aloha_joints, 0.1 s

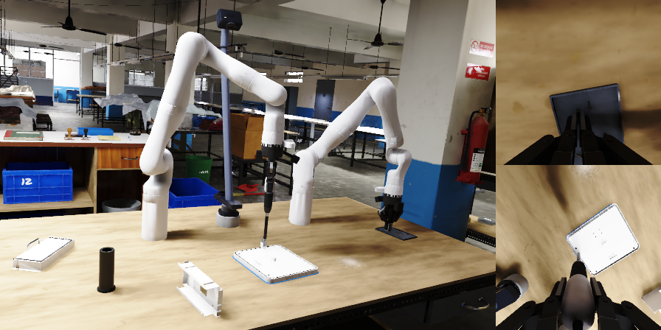R joints 38 18 -19 98 6 64 1, 309 -5 245, 1 1 -100, 87 -50 0, 34. L joints -33 41 35 118 -43 34 -77, 271 655 28, 0 0 -100, 9 100 0, 3. Camera 1456 -725 551, -86 47 -18, 47 88 8
[-0.576, 0.716, 0.607, 2.068, -0.747, 0.585, -1.337, 0.03, 0.662, 0.315, -0.331, 1.713, 0.111, 1.117, 0.020, 0.40]

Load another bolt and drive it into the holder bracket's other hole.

[-0.577, 0.718, 0.605, 2.068, -0.749, 0.583, -1.336, 0.04, 0.663, 0.322, -0.329, 1.728, 0.114, 1.095, 0.016, 0.00]
